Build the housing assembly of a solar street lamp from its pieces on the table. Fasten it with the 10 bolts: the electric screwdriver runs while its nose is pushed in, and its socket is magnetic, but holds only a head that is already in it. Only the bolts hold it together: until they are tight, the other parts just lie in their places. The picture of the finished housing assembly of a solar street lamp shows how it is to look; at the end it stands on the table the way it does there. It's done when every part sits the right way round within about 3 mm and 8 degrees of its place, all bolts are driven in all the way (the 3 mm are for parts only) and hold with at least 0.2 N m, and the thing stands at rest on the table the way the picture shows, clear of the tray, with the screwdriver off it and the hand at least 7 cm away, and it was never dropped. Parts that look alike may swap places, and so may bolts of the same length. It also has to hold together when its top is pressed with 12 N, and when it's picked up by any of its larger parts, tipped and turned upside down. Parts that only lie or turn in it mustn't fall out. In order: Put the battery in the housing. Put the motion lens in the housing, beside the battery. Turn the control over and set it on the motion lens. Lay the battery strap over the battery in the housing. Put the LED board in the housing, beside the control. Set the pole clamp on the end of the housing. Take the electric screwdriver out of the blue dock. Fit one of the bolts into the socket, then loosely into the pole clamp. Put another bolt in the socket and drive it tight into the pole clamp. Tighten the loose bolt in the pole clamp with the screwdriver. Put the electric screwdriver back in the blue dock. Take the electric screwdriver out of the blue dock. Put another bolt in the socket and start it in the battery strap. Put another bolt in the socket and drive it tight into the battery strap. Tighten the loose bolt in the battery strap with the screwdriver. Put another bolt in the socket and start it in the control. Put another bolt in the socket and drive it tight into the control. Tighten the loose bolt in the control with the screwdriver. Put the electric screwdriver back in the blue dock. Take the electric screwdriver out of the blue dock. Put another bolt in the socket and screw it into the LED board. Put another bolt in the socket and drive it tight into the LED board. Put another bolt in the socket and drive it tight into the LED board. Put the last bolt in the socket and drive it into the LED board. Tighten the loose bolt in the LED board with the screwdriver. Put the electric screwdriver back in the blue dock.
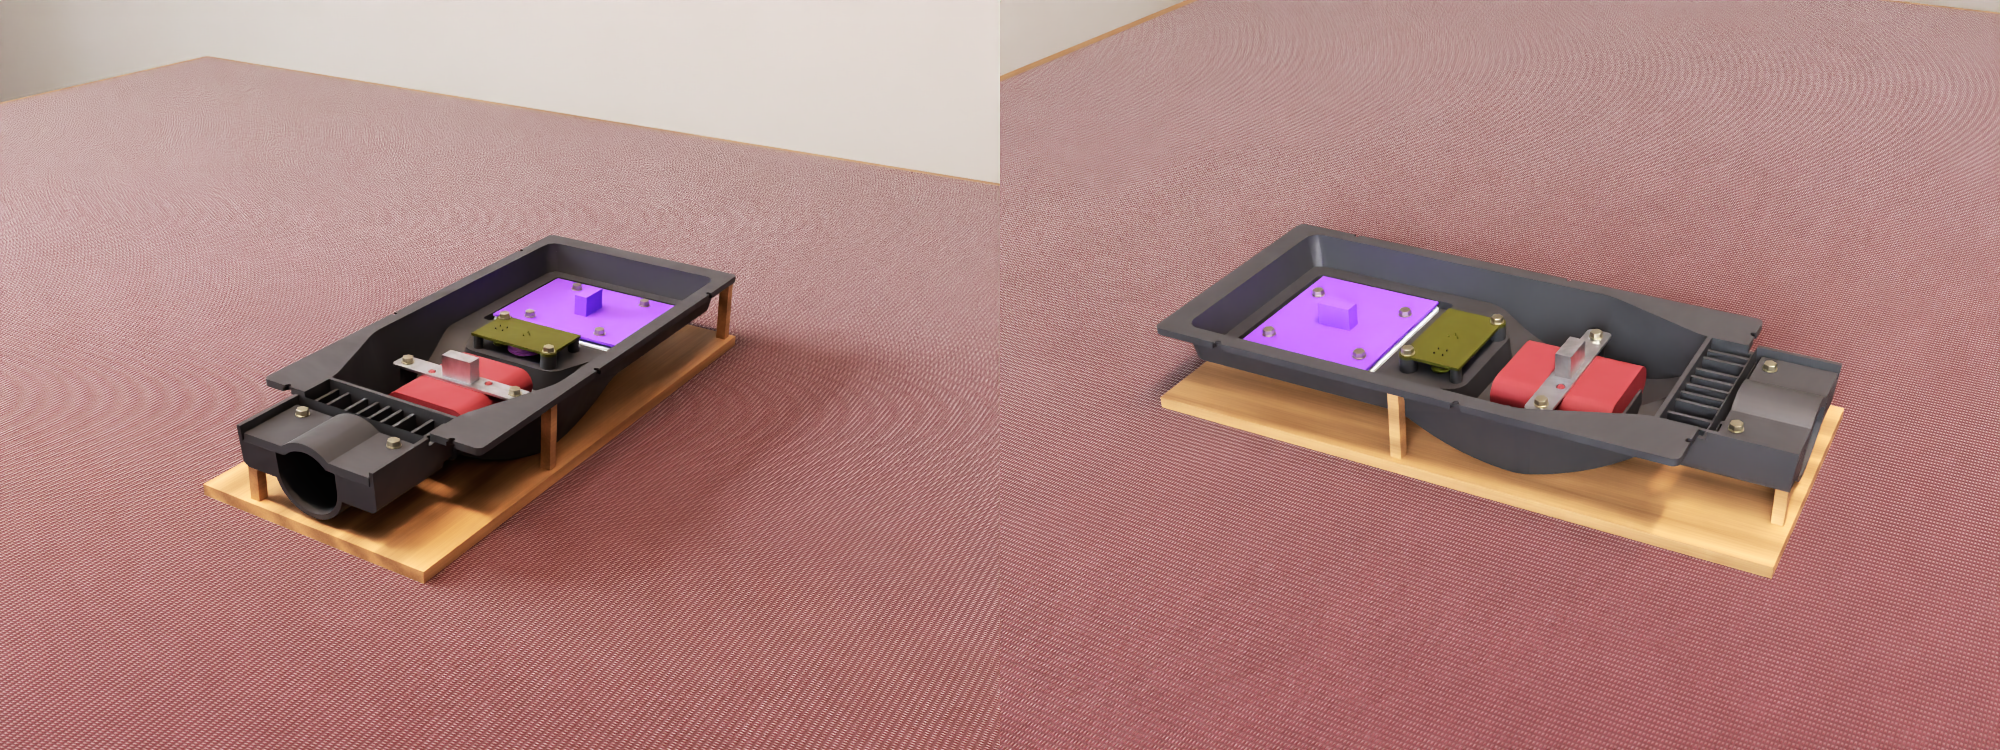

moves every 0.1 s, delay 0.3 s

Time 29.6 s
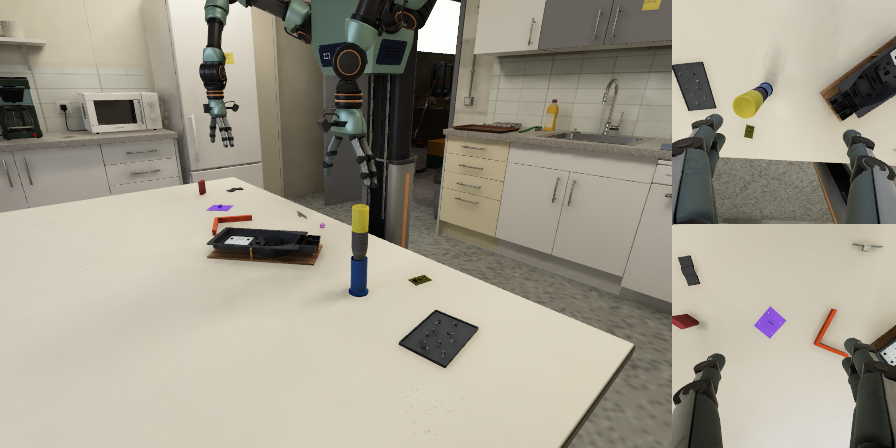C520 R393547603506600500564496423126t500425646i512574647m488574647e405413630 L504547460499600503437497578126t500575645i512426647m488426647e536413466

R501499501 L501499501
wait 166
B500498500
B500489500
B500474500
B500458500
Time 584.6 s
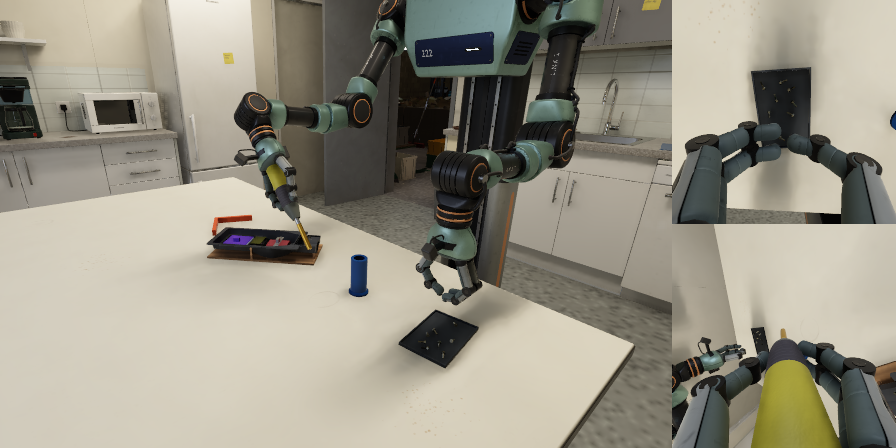C520 R472558448534579448450562561028t500478645i512523646m488523646e511514531 L548592403499600503432497573005t500512630i512489630m488490631e611527453

L497503503500480500500
L497503502499480500500
L498504502499481500500
L497504502500480500500
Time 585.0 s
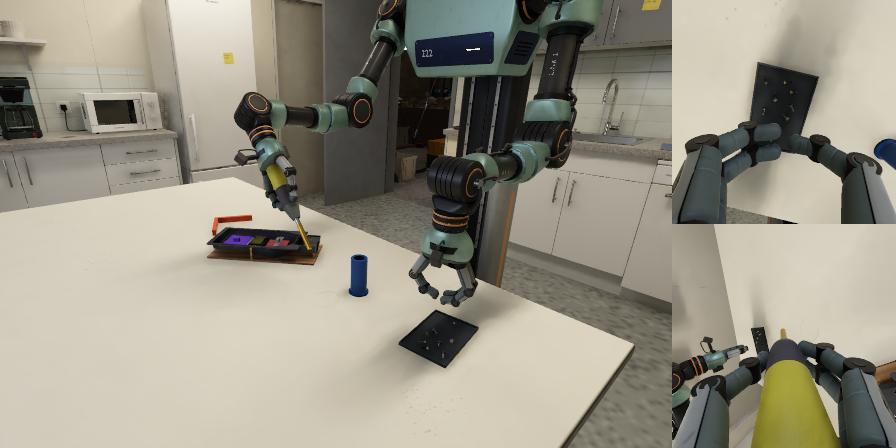C520 R472558448534579448450562561028t500478645i512523646m488523646e511514531 L546594403498600504414497551005t500512630i512489630m488490631e609527453

L497504502500480500500
L497503502500480500500
L498503502500480500500
L498503502500481500500
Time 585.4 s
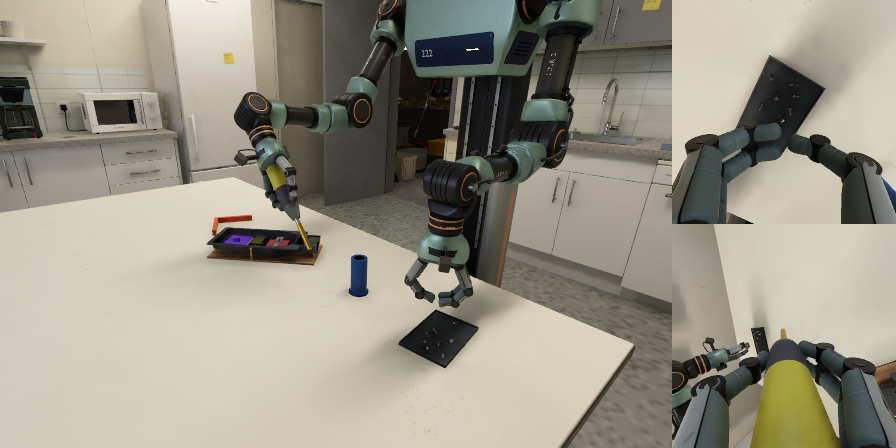C520 R472558448534579448450562561028t500478645i512523646m488523646e511514531 L545596403498600503403497525005t500512630i512489630m488490631e608527454

L498505502500481500500
L498510502499484500500
L498515502499488500500
L499516502500494501500
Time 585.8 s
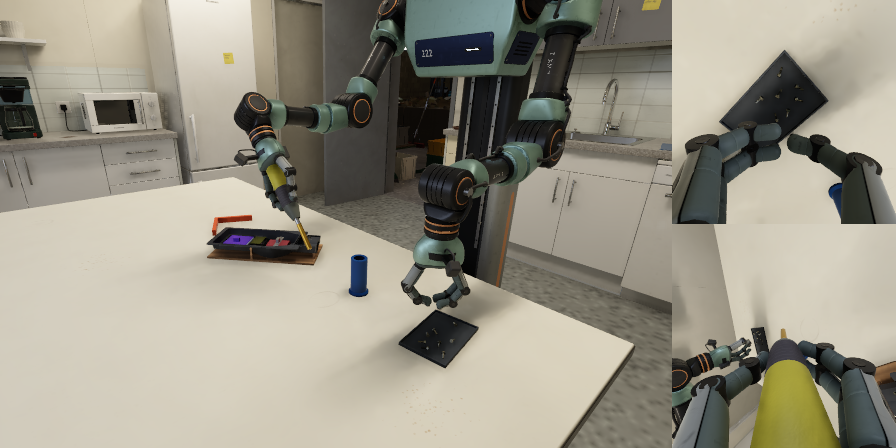C520 R472558448534579448450562561028t500478645i512523646m488523646e511514531 L543598403498600503400498496005t500512630i512489630m488490631e606526454

L500514501
L502508501
hold
L501499501
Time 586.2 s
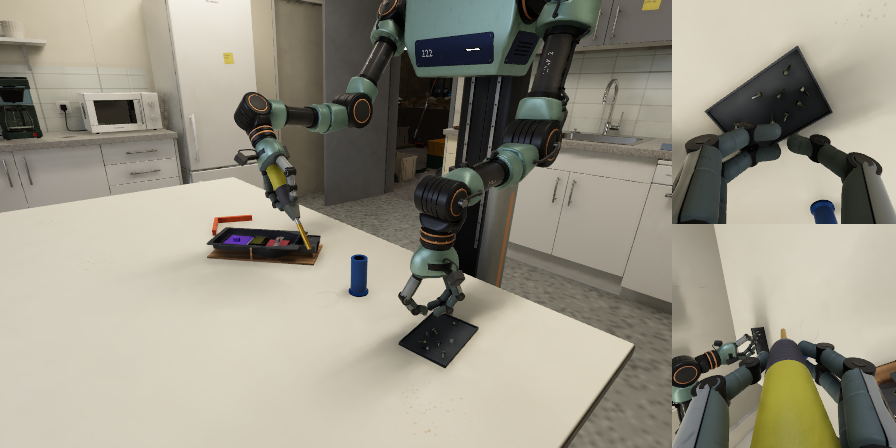C520 R472558448534579448450562561028t500478645i512523646m488523646e511514531 L542603404498600502402498479005t500512630i512489630m488490631e604526454

hold
hold
hold
hold
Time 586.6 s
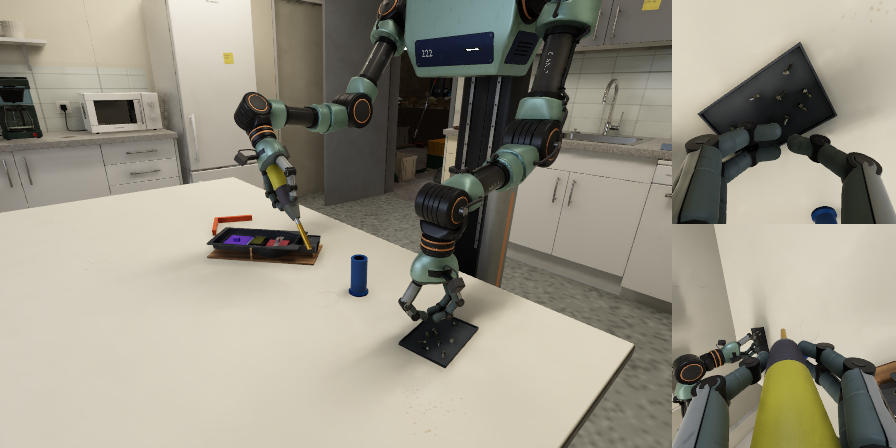C520 R472558448534579448450562561028t500478645i512523646m488523646e511514531 L542606404497600502402498478005t500512630i512489630m488490631e604526453

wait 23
L501500501
Rt500522492 L500507501500502500500
L500514501499505500500
L500516502499506500500
L500514502500505500500
Rt500523491 L500511502500503500500
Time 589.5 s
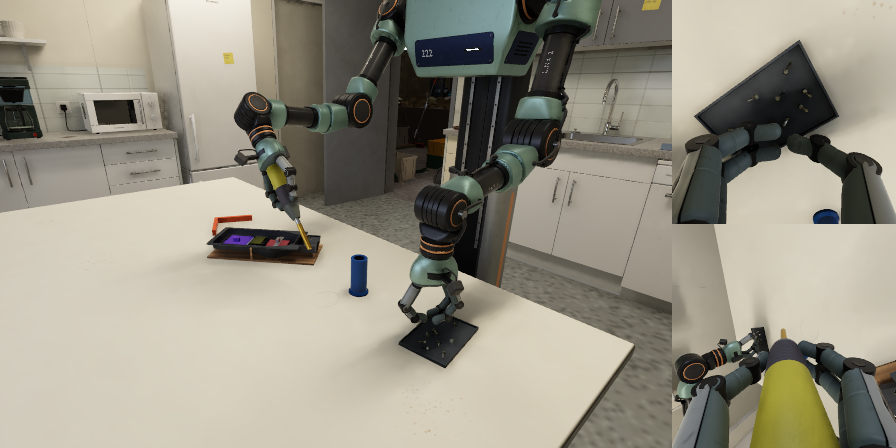C520 R472558448534579448450562561028t500477645i512523646m488522646e511514531 L542608404497600502402498480005t500512630i512489630m488490631e604526453

L500508501
L501504501
Li500500501
Lt500497500i500502501m500503500
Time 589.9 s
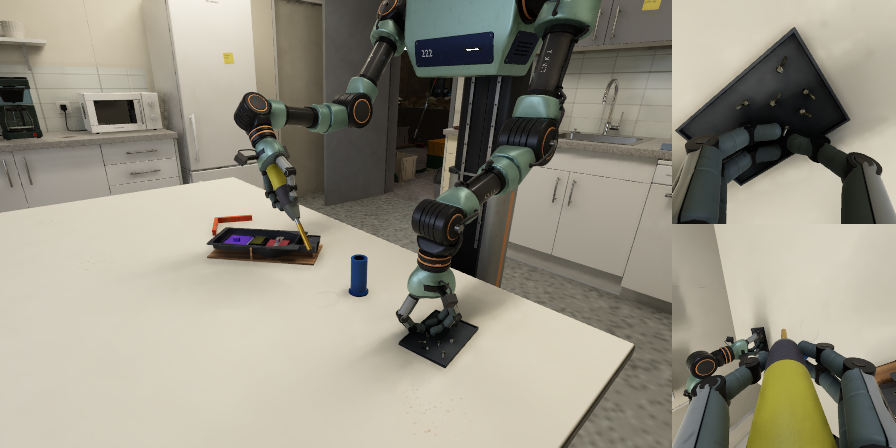C520 R472558448534579448450562561028t500477646i512522646m488522646e511514531 L542614404498600502401498486005t500512630i512489630m488490631e601525452

Lt500496500i500504501m500505500
Lt500496500i500504500
Lt500496500i500504500m500504500
Lt500498498i500502499m500502499
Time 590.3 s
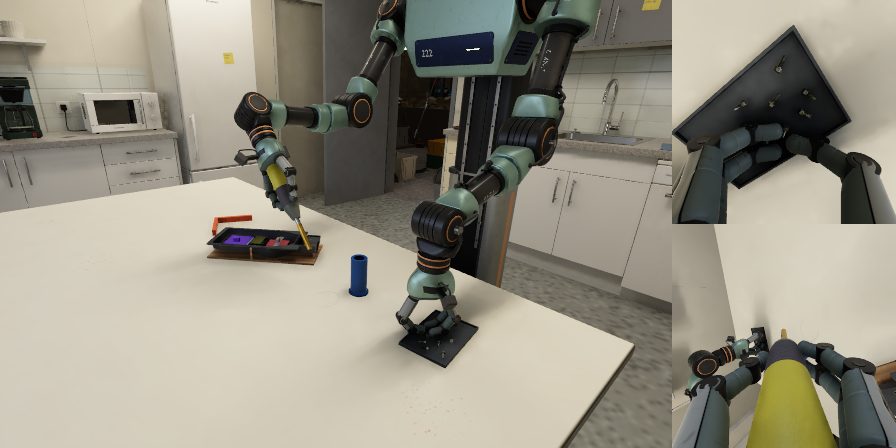C520 R472558448534579448450562561028t500477646i512522646m488522646e511514531 L542615404498600502401498486003t500511629i512490630m488491630e601525452

L501499501t500494496i500505497m500505497
L501496501t500490493i500508495m500508495
L500491501t500493496i500506498m500506497
L501488501t500495497i500505498m500504498
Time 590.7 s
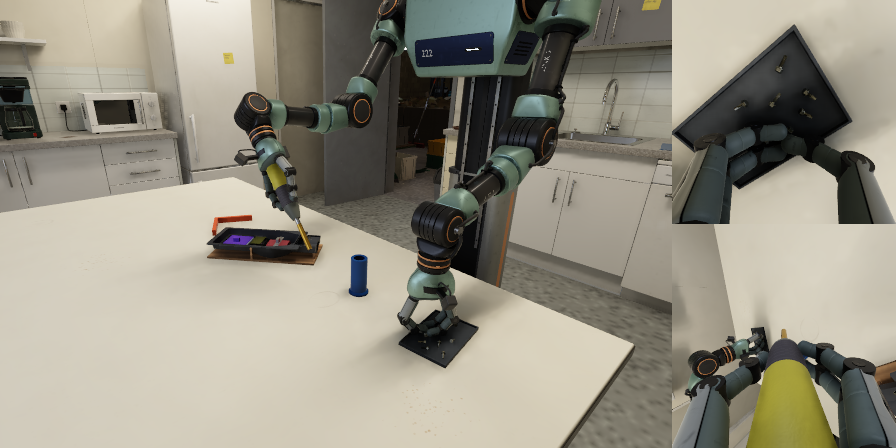C520 R472558448534579448450562561028t500477646i512522646m488522646e511514531 L542615404498600502401498486000t500506628i512495629m488496630e601525452

L501486501t500495497m500504498
L501487501t500494496i500506497m500505498
L501491501t500493496
Li500507496m500506497
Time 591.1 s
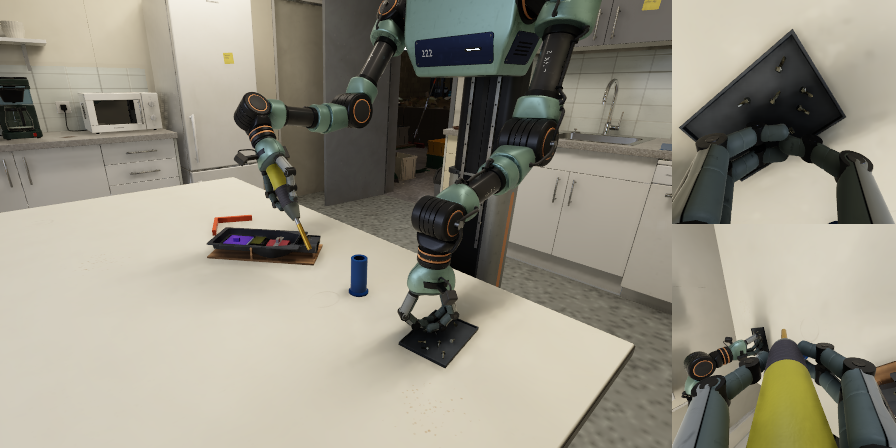C520 R472558448534579448450562561028t500477646i512522646m488522646e511514531 L542612404497600502401498486000t500504628i512496629m488498629e602525453

hold
Li500506497m500505497
hold
hold
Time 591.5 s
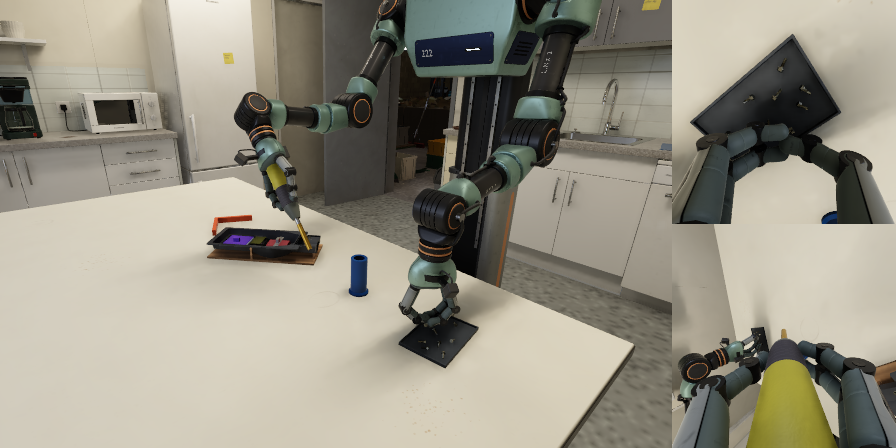C520 R472558448534579448450562561028t500477646i512522646m488522646e511514531 L542609404498600502401498486000t500504628i512496630m488498629e603526454

Lt500494496
Lm500504498
L500492500
L500481501500502501500
L496477503501506503500i500505497
L490483506502511506500
L484490508503515508500
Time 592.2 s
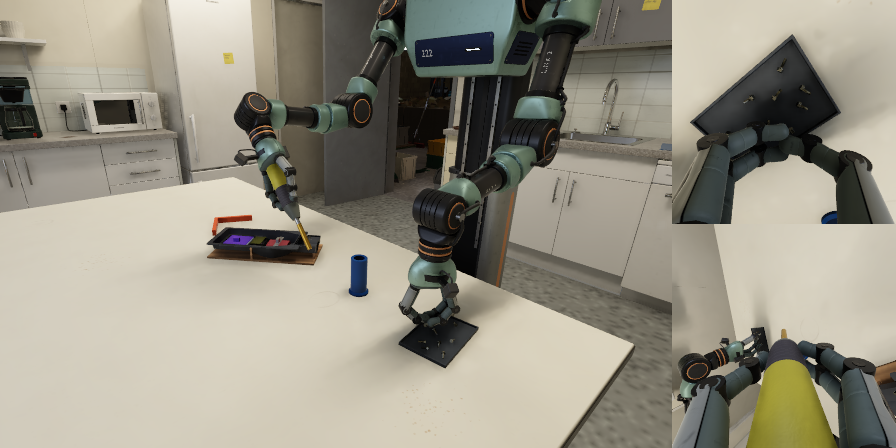C520 R472558448534579448450562561028t500477646i512522646m488522646e511514531 L542608404498600502401498486000t500504628i512496630m488498630e603526454

L481493509503517510500
L481494508503517511500
L482494508502517511500
L482494508501517511500
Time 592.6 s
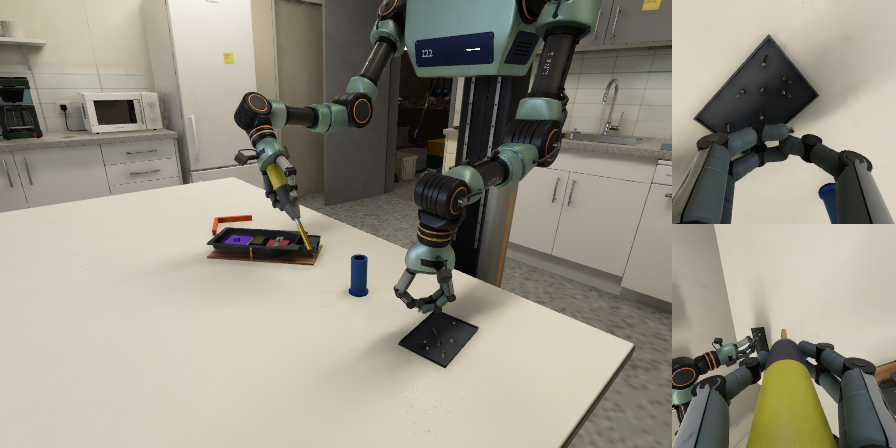C520 R472558448534579448450562561028t500477646i512522646m488522646e511514531 L538601406491599505400491500000t500504628i512496630m488498630e604526455

L482493509501517511500
L482494509500517511500
L482493509500517512500
L482494509499516512500
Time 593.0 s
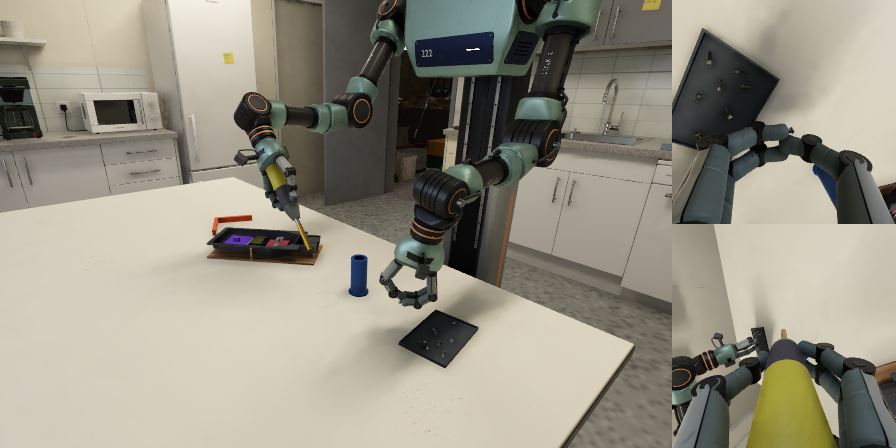C520 R472558448534579448450562561028t500477646i512522646m488522646e511514531 L529599410478597512406476523000t500504628i512496630m488498630e604526454

L483494508499516512500
L483495509498515512500
L483494509497515512500
L483494509497515513500
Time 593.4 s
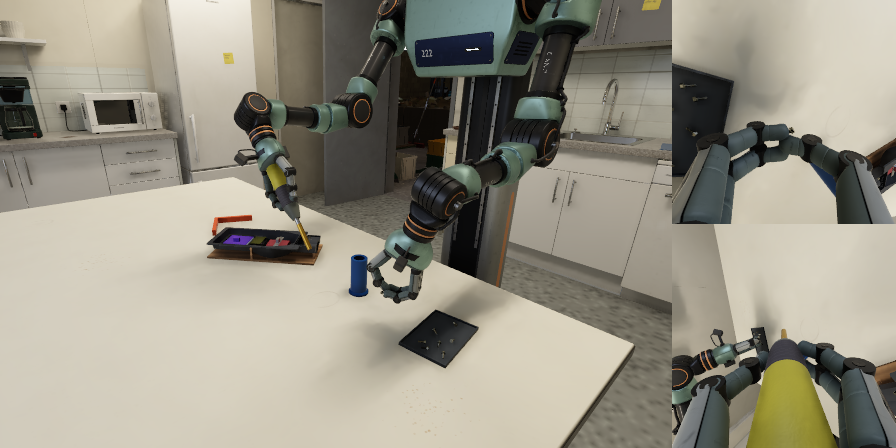C520 R472558448534579448450562561028t500477646i512522646m488522646e511514531 L521596414466592518419461544000t500504628i512496630m488498630e603526454

L482494509497515514500
L483494509496514513500
L483494509495514513500
L483494509495514514500
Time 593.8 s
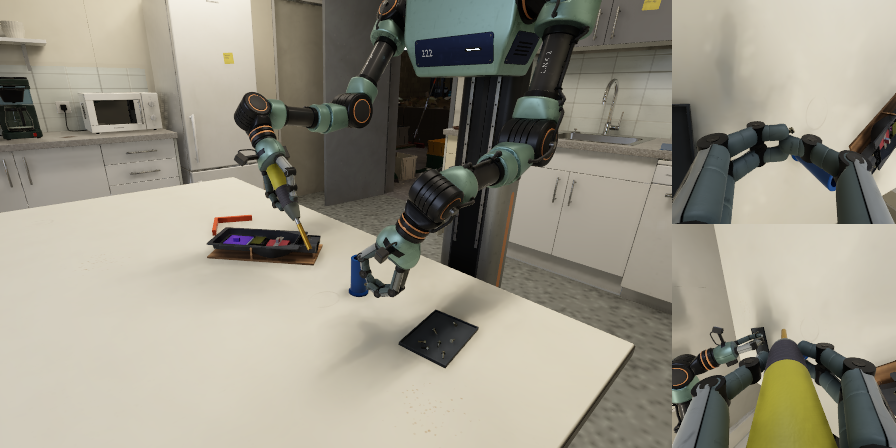C520 R472558448534579448450562561028t500477646i512522646m488522646e511514531 L513594418455586524439450562000t500504628i512496630m488498630e602526454

L483495509495514514500
L482495510494514514500t500495497
L481494509493513515500
L481493509493512515500
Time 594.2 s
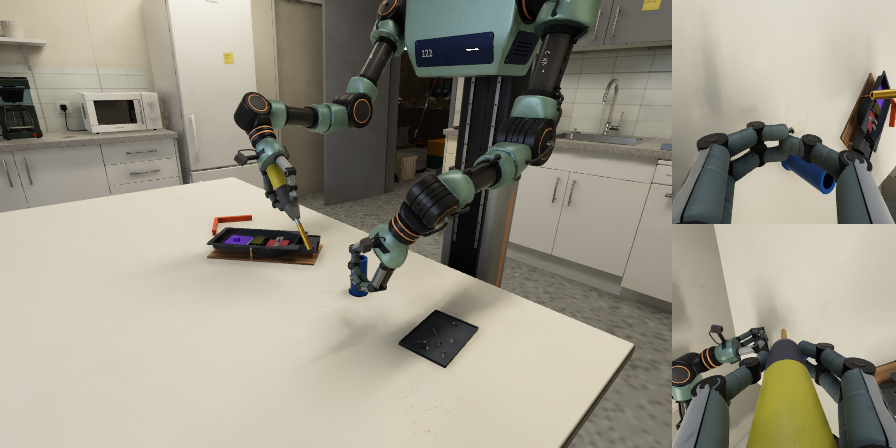C520 R472558448534579448450562561028t500477646i512522646m488522646e511514531 L507592421446579528459446573000t500504628i512496630m488498630e601525454

L482493508493511514500
R503501498 L483496508494509512500
R506509492 L485502508496506508500
R508513489 L487506508498504505500
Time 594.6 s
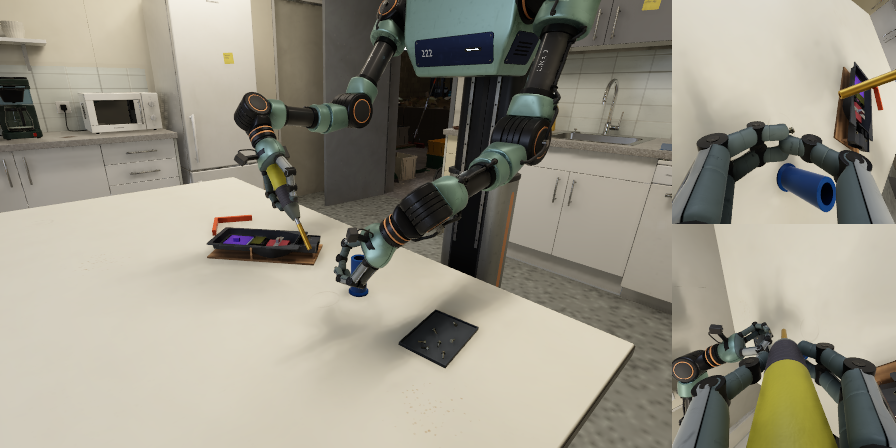C520 R472558448534579448450562561028t500477646i512522646m488522646e511514531 L498589426435568534488447584000t500504628i512496630m488498630e598524453

R508512491 L490507506
R506506495 L494505504
R504501499
R502498501
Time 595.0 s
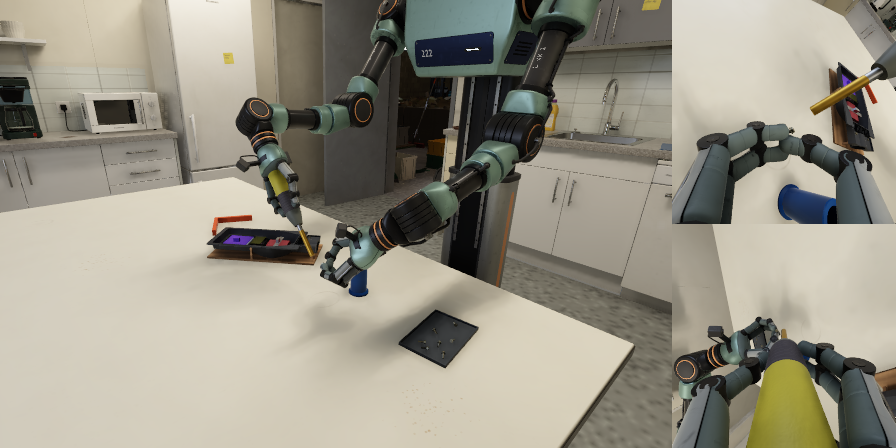C520 R474562445534579448450562561028t500477646i512522646m488522646e512513529 L491589429430562536503452588000t500504628i512496630m488498630e593523452

L502498501
hold
hold
hold
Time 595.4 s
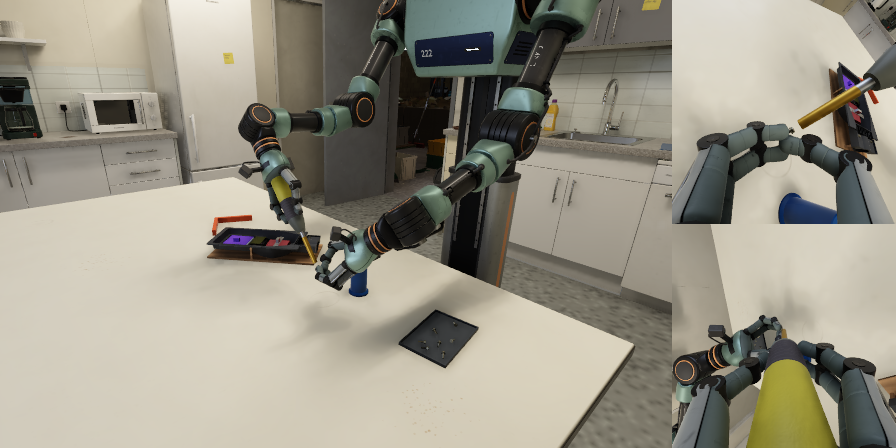C520 R475564443534579448450562561028t500477646i512522646m488522646e513513529 L489591430430561537504452588000t500504628i512496630m488498630e591522452

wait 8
L501498501
hold
hold
L501499501
hold
L501498501
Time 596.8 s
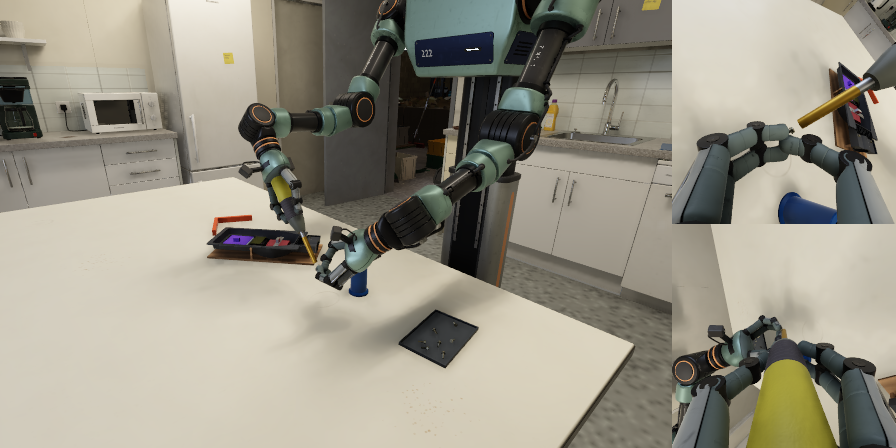C520 R475564443534579448450562561028t500477646i512522646m488522646e513513528 L489591430430561537504452588000t500504628i512496630m488498630e591522452

hold
R502498500
R504498499 L501500501
R504498498 L501499501
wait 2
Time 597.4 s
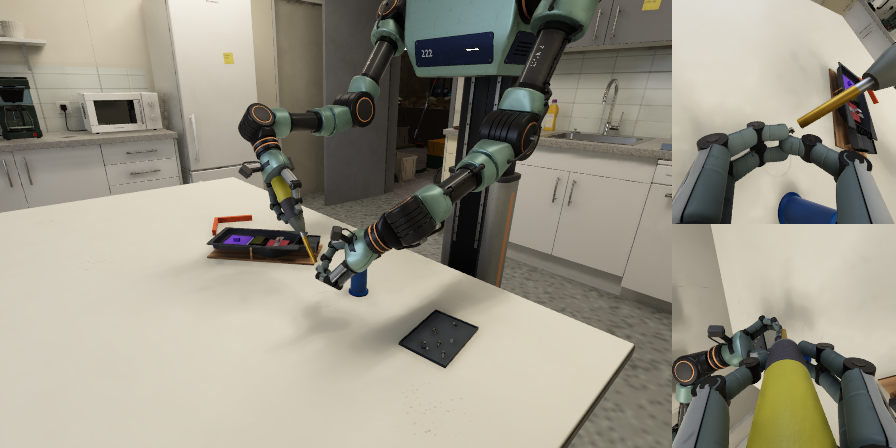C520 R475564443534579448450562561028t500477646i512522646m488522646e513513528 L489591430430561537504452588000t500504628i512496630m488498630e591522452

R501497501
hold
hold
hold
